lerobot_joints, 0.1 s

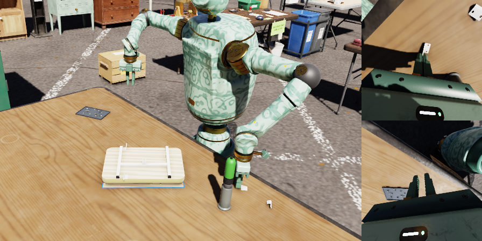R joints 111 77 -120 133 105 -90 23, 346 -326 131, 0 -1 -100, -86 50 0, 16. L joints 56 104 -97 118 86 -49 1, 223 511 17, 0 0 -100, 53 85 0, 1. Torso joints 295. Base. Camera 963 1350 849, -43 -77 -47, -89 46 6
{"right_j1.pos": 110.8, "right_j2.pos": 77.3, "right_j3.pos": -119.9, "right_j4.pos": 133.2, "right_j5.pos": 105.3, "right_j6.pos": -89.6, "right_j7.pos": 23.3, "right_grip.pos": 14, "left_j1.pos": 55.8, "left_j2.pos": 104.1, "left_j3.pos": -97.2, "left_j4.pos": 117.6, "left_j5.pos": 86.1, "left_j6.pos": -49.0, "left_j7.pos": 1.1, "left_grip.pos": 0, "t1.pos": 295.4, "forward.pos": 0.0, "left.pos": 0.0, "turn_left.pos": 0.0}

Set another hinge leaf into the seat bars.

{"right_j1.pos": 110.8, "right_j2.pos": 77.3, "right_j3.pos": -119.9, "right_j4.pos": 133.3, "right_j5.pos": 105.3, "right_j6.pos": -89.7, "right_j7.pos": 23.3, "right_grip.pos": 14, "left_j1.pos": 55.9, "left_j2.pos": 105.7, "left_j3.pos": -95.8, "left_j4.pos": 119.0, "left_j5.pos": 87.7, "left_j6.pos": -50.6, "left_j7.pos": 0.2, "left_grip.pos": 0, "t1.pos": 295.4, "forward.pos": -0.1, "left.pos": -0.2, "turn_left.pos": 0.0}
